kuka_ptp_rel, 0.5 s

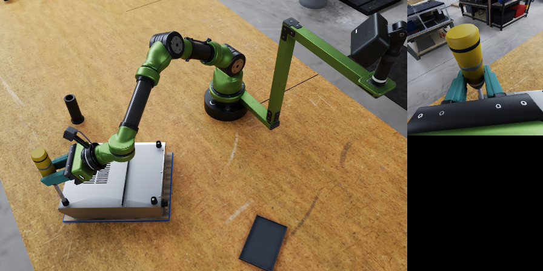R joints -6 50 33 69 -120 74 -98, 660 123 217, 79 -45 -41, -50 -87 0, 36. Camera 634 804 997, -36 -55 -75, -83 56 -1

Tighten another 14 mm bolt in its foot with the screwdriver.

PTP_REL {A1 -0.02, A2 -0.04, A3 -0.03, A4 0.18, A5 -0.04, A6 0.02, A7 0.16}
GRIP(25.7)
